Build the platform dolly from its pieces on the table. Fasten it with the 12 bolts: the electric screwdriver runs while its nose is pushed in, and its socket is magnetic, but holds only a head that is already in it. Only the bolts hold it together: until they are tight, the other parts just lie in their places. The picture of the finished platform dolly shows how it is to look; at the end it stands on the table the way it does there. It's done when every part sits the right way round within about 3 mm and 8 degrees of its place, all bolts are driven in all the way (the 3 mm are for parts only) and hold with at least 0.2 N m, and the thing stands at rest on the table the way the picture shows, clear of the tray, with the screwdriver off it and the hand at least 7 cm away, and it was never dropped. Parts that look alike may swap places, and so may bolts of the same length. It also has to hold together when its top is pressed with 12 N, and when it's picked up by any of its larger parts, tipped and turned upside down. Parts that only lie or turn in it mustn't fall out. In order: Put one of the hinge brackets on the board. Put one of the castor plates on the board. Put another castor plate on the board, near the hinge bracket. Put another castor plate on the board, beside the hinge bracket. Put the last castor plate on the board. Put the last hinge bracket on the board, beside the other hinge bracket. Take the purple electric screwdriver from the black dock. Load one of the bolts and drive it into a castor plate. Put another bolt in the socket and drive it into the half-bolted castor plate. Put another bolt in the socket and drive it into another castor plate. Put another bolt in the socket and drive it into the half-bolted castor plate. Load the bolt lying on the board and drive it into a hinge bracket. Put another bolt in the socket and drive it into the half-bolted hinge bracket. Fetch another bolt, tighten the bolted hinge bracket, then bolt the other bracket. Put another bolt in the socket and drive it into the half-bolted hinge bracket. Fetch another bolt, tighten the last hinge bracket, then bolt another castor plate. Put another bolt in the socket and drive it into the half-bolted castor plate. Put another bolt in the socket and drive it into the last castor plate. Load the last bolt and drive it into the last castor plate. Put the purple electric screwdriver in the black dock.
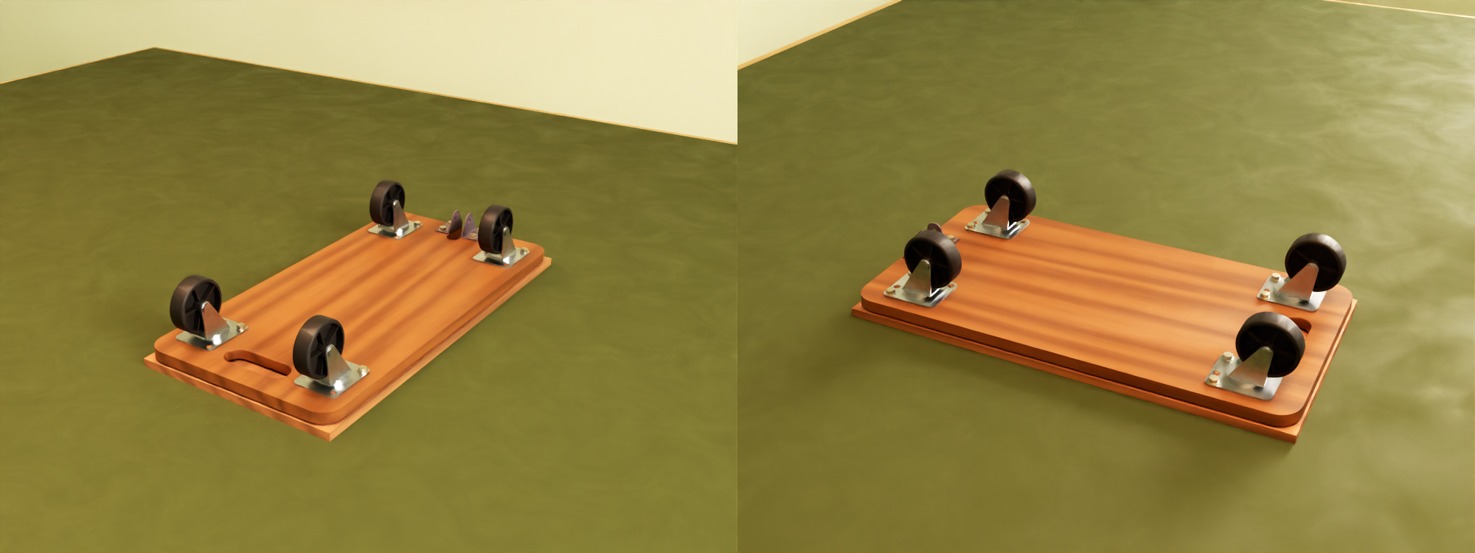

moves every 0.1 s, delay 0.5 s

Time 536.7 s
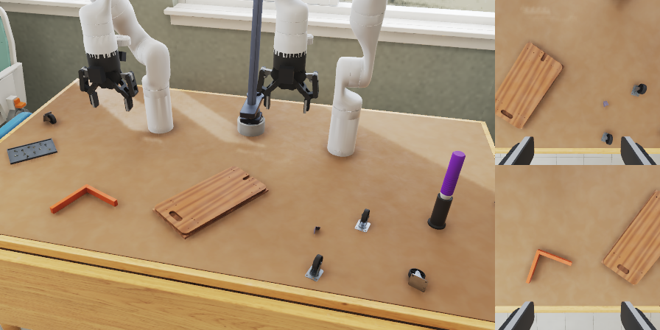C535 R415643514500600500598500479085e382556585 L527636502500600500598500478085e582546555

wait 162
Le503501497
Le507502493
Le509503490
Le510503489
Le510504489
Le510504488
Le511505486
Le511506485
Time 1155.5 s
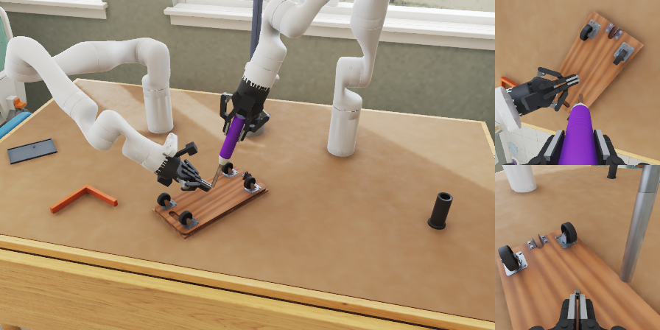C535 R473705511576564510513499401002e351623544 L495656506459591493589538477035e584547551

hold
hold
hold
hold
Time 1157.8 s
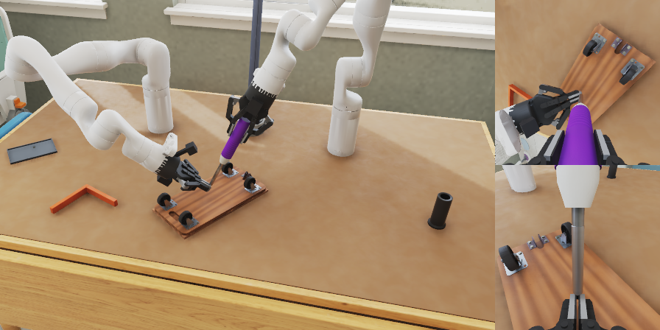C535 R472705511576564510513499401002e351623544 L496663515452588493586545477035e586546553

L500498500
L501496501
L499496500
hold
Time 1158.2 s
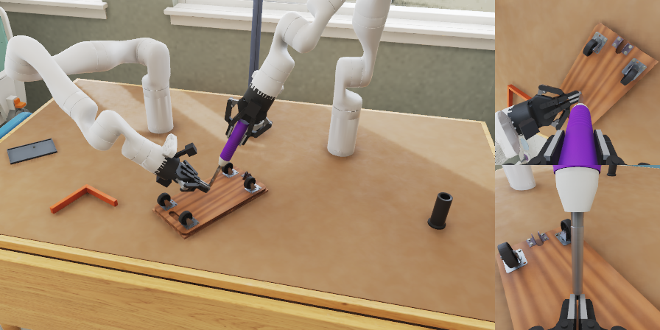C535 R472706511576565510513499401002e352623544 L495665515452588493586545477035e586547551

hold
hold
hold
R501501500500500500514
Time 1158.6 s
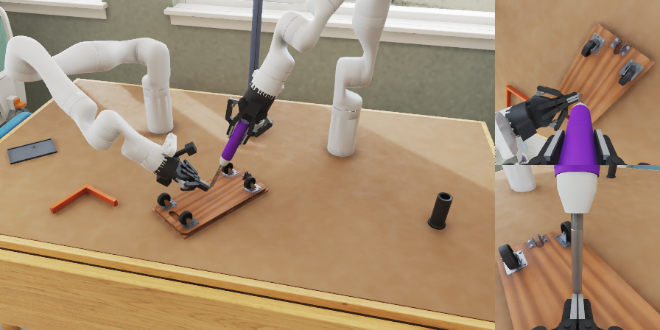C535 R472705511576564510513499401000e351623544 L496664515454588493587544477035e585547552

R501501500500500500506
L499498500
hold
R500500500
L500498499
hold
L501497500
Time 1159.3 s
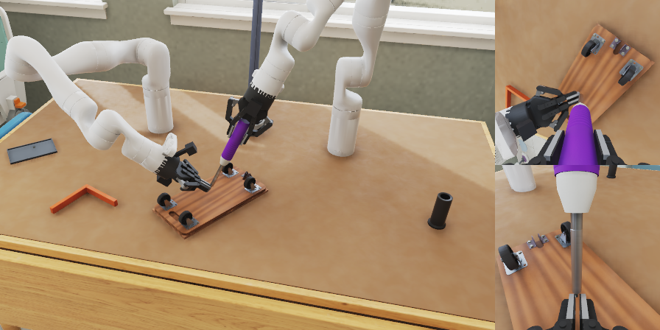C535 R472705511576564510513499401014e351623544 L495664515453588493586545477035e585546552

L502496500
L503494500
L504492500
L503493501
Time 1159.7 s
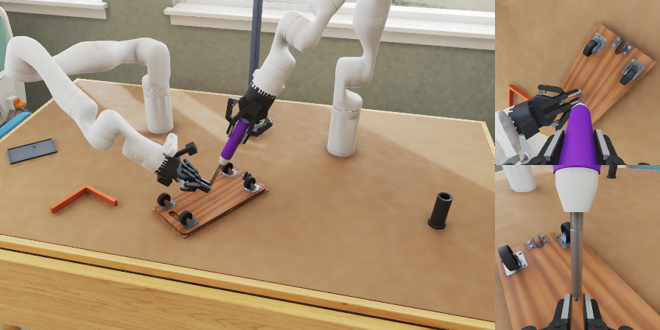C535 R472705511576564510513499401012e352623544 L495664515452588493586545477035e586547552

L502495500
hold
hold
hold
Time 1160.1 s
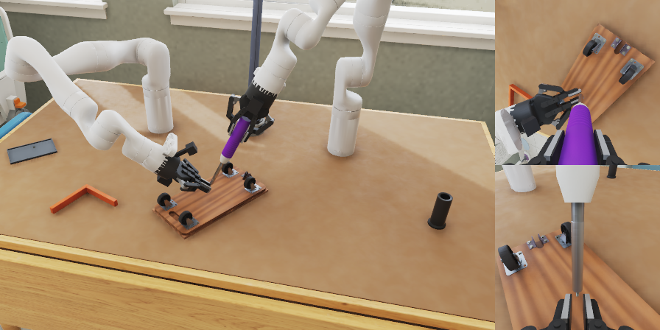C535 R472705511576564510513499401012e351623544 L496662515452588493586545477035e587546554

hold
hold
hold
hold
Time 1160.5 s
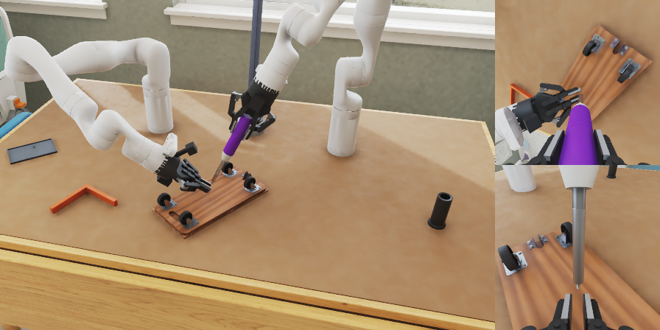C535 R472705511576564510513499401012e351623544 L497661515452588493586545477035e588546556

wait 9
R500499500 L499498500
R497497500 L496494499500500499500
R493495500 L490488498500500498500
R487493500501501501500 L482480495500500495500
R481491502502502502497 L474475493501500493500
R474492506503503503500 L468474490501500491500
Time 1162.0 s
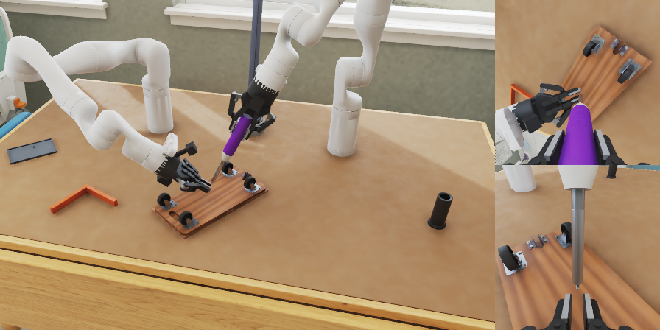C535 R472705511576564510513499401012e352623544 L497661515452588493586545477035e588546556

R469494510505504504500 L465477490501500490500
R465497514506506506500 L462482490500500490500
R464499516507508507500 L461487490500500490500
R463501519508508507500 L462493489501500490500
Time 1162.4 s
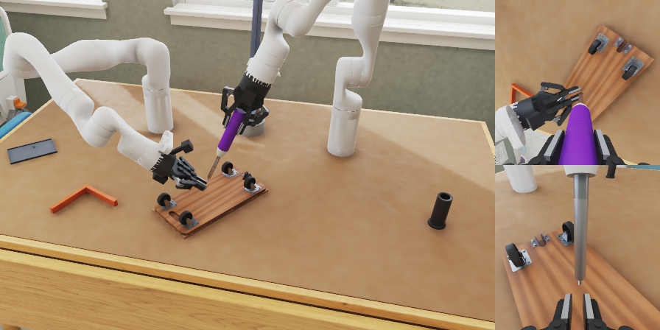C535 R468703511576565509512500401012e350622546 L492655514457590494589541477035e585546556

R463501518507508507500 L462500489501500491500e444524480
R464501518507508507500 L463507490501500491500
R462501520508509508500 L464514492500500491500e441531488
R457501522508510509500 L466521492500500491500
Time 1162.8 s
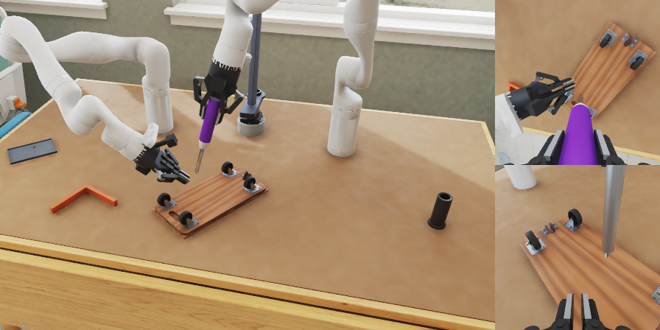C535 R453701517571570508502509400008e344610558 L475645509473596496594525478035e566552542

R453502523508511509500 L473528495500500493500
R452502523508512509500 L484530496500500496500
R452502524508512509500 L492528497500500499500
R453501523507512509500 L497525499
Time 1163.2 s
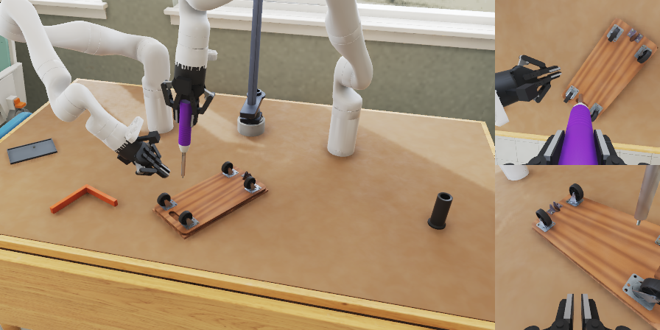C535 R439701524565575508490518402008e342603567 L461646505486599498597513478035e548560535

R453501523507512509500 L499519501
R453501523507513510500 L500512500
R453501522506513510500e509480528 L501505499
R453501522506513509500
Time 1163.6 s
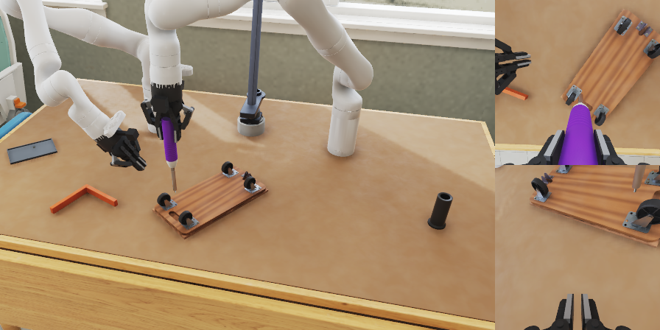C535 R419702534556582506471527408008e341591581 L451658503495600498598504478035e529573531

R452501523505513509500
R452501523505513509500
R453501524505514509500
R453500524504514509500
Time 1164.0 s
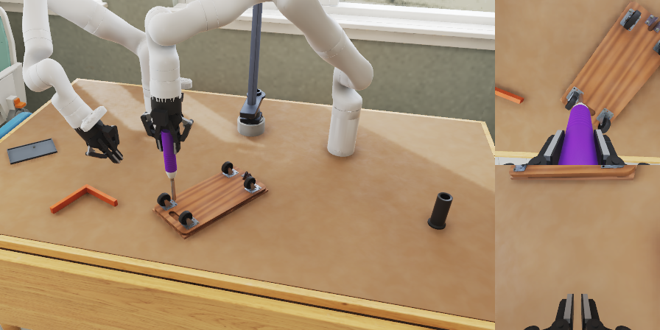C535 R399702544546589505450530419008e344581595 L451666503495600498598505479035e528575529

R454500523503514509500
R453501523503514509500
R453502523503514509500
R453501523503514509500
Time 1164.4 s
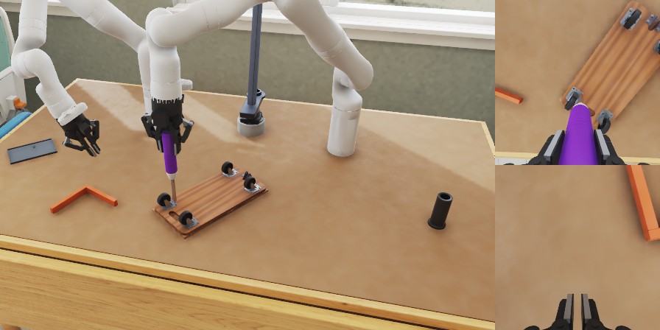C535 R379703554535593504432529432008e348574606 L451666503495600498598505479035e528575529

R454500523502514509500
R452500523501515509500
R453501524501515508500e502499513
R452500523501514508500
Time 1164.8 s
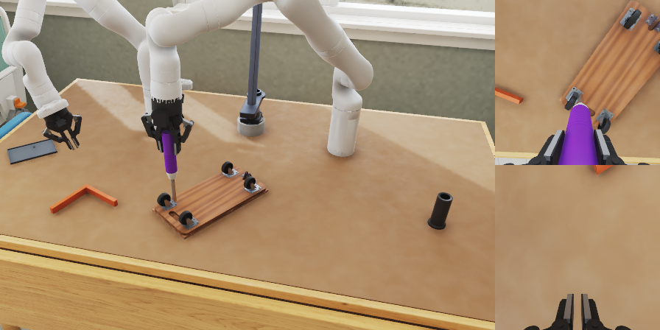C535 R359703564524597502416522450008e353569614 L451666503495600498598505479035e528575529

R457503521500513508500
R462508518500512507500
R473513514500509505500
R483516508500505504500
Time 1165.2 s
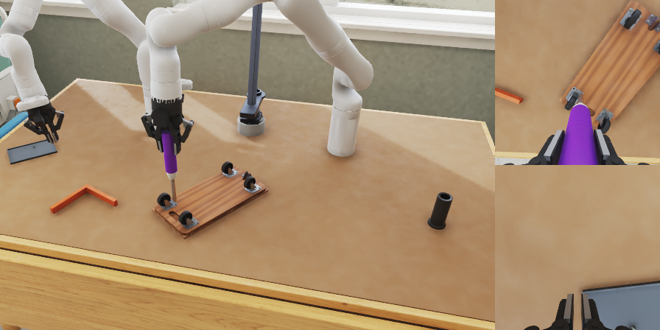C535 R339703574512599501405512470008e356566619 L451666503495600498598505479035e528575529

R493515503500502502500
R499512500
R500507499
R501503500
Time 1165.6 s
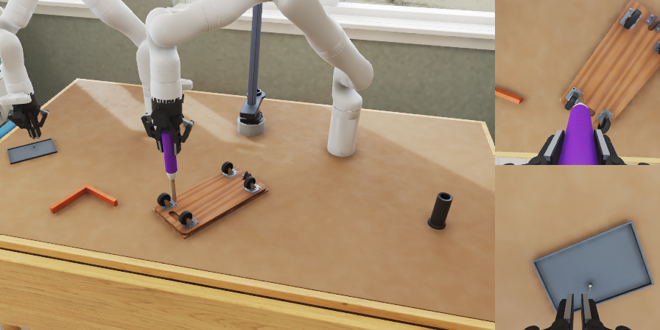C535 R321706583502600500401502488008e355567623 L451666503495600498598505479035e528575529

hold
hold
hold
hold
